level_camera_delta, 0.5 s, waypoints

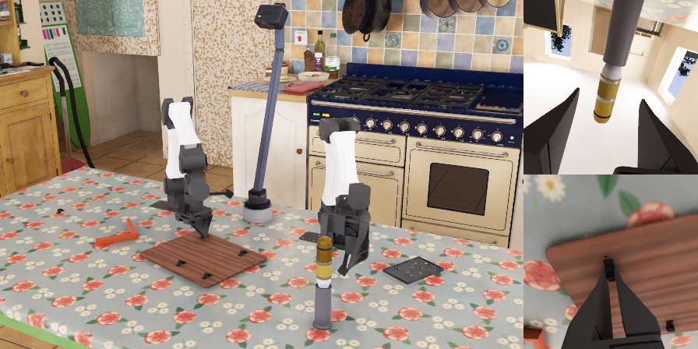R -185 808 1838, -4 100 -6, 72 -1 -70, 11. L 176 708 1421, -45 4 -89, 89 1 -45, 75. Camera 1600, 0 32 95, 100 1 0

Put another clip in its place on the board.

R501505504500500500498 L500501500500500500499
